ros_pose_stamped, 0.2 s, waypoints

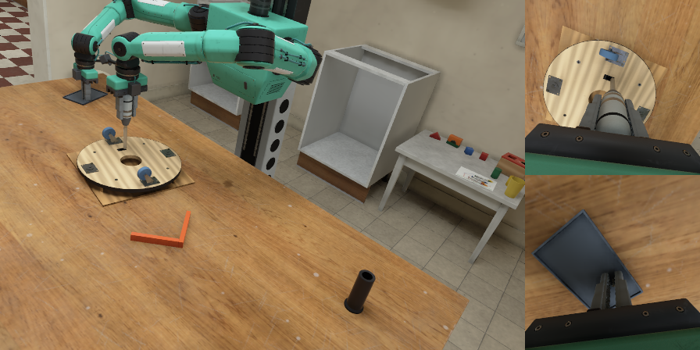R 469 -449 15, 0 0 -100, 9 100 0, 9. L 595 -7 161, 0 -1 -100, -100 0 0, 35. Base. Camera 1305 999 752, -71 -47 -52, -63 75 19
right_pose: {position: {x: 0.4694, y: -0.4492, z: 0.0150}, orientation: {x: -0.043, y: -0.999, z: -0.001, w: 0.000}}
right_gripper: {position: 0.0086}
left_pose: {position: {x: 0.5951, y: -0.0067, z: 0.1608}, orientation: {x: 0.707, y: -0.707, z: 0.003, w: 0.003}}
left_gripper: {position: 0.0349}
base: {forward: 0.0000, left: 0.0000, turn_left: 0.000}

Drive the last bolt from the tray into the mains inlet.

right_pose: {position: {x: 0.4692, y: -0.4481, z: 0.0128}, orientation: {x: -0.043, y: -0.999, z: -0.003, w: 0.003}}
right_gripper: {position: 0.0092}
left_pose: {position: {x: 0.5948, y: -0.0064, z: 0.1563}, orientation: {x: 0.707, y: -0.708, z: 0.002, w: 0.003}}
left_gripper: {position: 0.0001}
base: {forward: -0.0001, left: 0.0000, turn_left: 0.000}
